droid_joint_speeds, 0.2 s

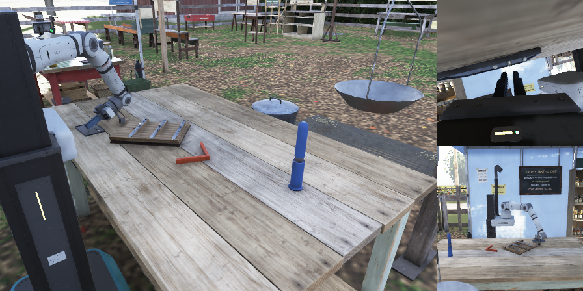R joints 50 82 65 25 96 25, 424 -288 33, -20 89 -40, -98 -15 17, 12. Torso joints 585. Base. Camera -1024 8 578, 73 -53 -44, -59 -81 0

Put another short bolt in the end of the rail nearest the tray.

[0.01, 0.03, 0.00, -0.01, -0.03, -0.02, 0.89, 0.000, 0.000, 0.000, 0.00]
